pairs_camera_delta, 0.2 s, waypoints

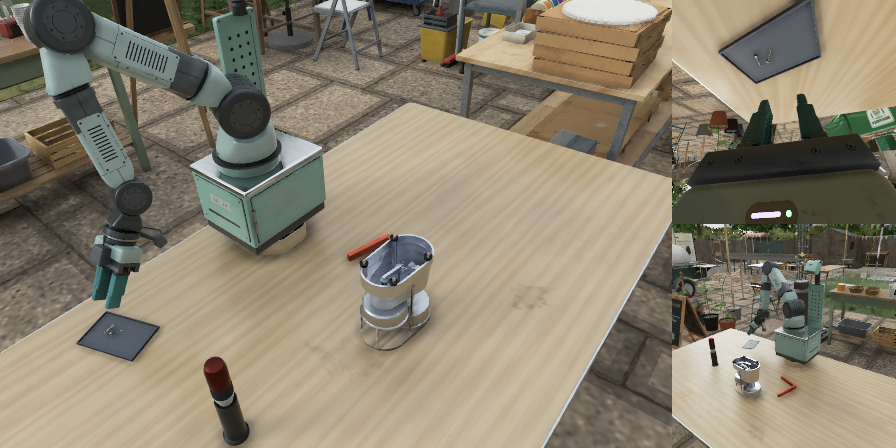R -475 154 1035, -27 95 12, 82 30 -50, 36. Camera 848, -5 -79 -62

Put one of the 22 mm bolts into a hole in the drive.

position x=-22 y=+23 z=+35 rotation rx=-4.4 ry=-2.0 rz=+4.5
